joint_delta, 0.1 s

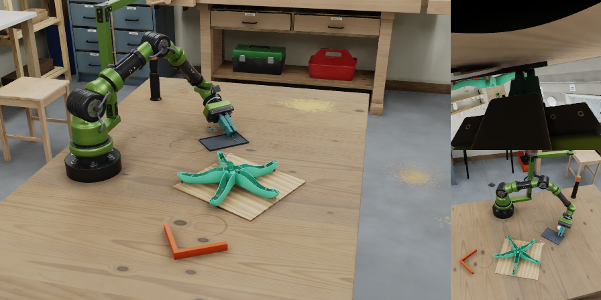R joints -64 62 3 75 -89 97 -70, 353 343 21, 64 -59 -50, 68 73 0, 6. Camera 788 -1380 809, -23 87 -44, 97 25 -1

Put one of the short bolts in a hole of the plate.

R498487499504502505490494
